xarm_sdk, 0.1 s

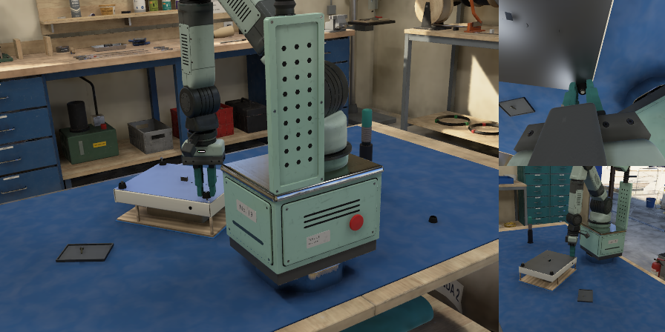R 268 87 115, 0 0 -100, -58 -81 0, 19. Camera -847 588 608, 82 -46 -34, -50 -86 -5
arm.set_servo_cartesian([267.9, 86.7, 115.1, -179.7, -0.1, -35.7])
arm.set_gripper_position(171)

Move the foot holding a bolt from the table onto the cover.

arm.set_servo_cartesian([268.4, 85.3, 114.2, -179.8, -0.1, -35.6])
arm.set_gripper_position(135)
